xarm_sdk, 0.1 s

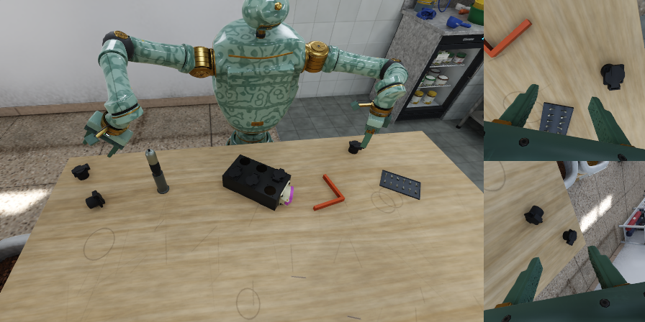R 487 -566 273, -17 -64 -75, -16 -73 66, 65. L 445 369 178, 0 0 -100, -81 59 0, 71. Base. Camera 1100 -197 797, -69 9 -72, 12 99 1
right.set_servo_cartesian([486.5, -565.6, 272.8, 138.3, 1.3, -13.7])
right.set_gripper_position(504)
left.set_servo_cartesian([445.4, 368.7, 178.3, 179.8, 0.0, -126.4])
left.set_gripper_position(549)
base.move(0.0, 0.0, 0.0)

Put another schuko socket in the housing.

right.set_servo_cartesian([487.2, -587.6, 278.6, 141.5, 11.3, 4.2])
left.set_servo_cartesian([445.7, 368.9, 178.2, 179.8, 0.0, -126.4])
base.move(0.1, 0.1, 0.0)
